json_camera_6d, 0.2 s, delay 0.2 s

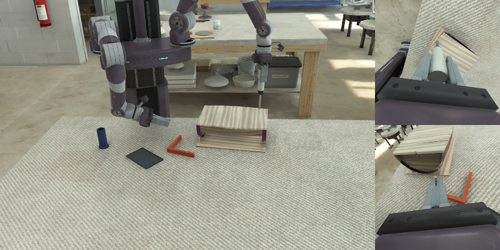R -95 -10 1591, 93 29 22, 6 47 -88, 2. L 342 -217 1611, 4 89 46, 15 45 -88, 34. Base. Camera 841, -4 -88 -46
{"right": {"position": [-0.095, -0.010, 1.591], "rotation": [0.361, -0.834, -0.417, 0.063, 0.468, -0.882], "gripper": 0.002}, "left": {"position": [0.342, -0.217, 1.611], "rotation": [0.988, -0.101, 0.118, 0.151, 0.451, -0.880], "gripper": 0.034}, "base": [0.000, 0.000, 0.000]}

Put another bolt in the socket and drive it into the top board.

{"right": {"position": [-0.094, -0.010, 1.591], "rotation": [0.361, -0.834, -0.417, 0.063, 0.468, -0.882], "gripper": 0.004}, "left": {"position": [0.343, -0.226, 1.606], "rotation": [0.982, -0.119, 0.147, 0.186, 0.455, -0.871], "gripper": 0.024}, "base": [0.000, 0.000, 0.000]}
